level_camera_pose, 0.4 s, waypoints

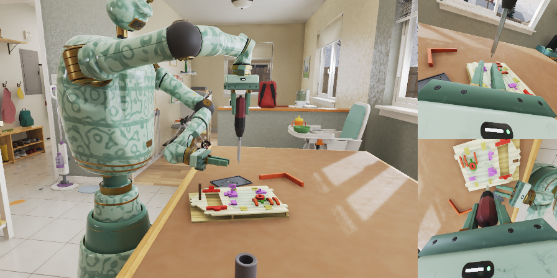R 108 96 940, 0 100 -1, -99 0 -12, 34. L 62 287 965, 95 8 -31, -31 -2 -95, 16. Base. Camera 410, 0 20 98, 100 0 0
R527524485500600499401500488034 L515572491595508469469498405016 B500500500

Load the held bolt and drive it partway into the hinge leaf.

R541535486500600499401500488024 L518573501596525490499465406016
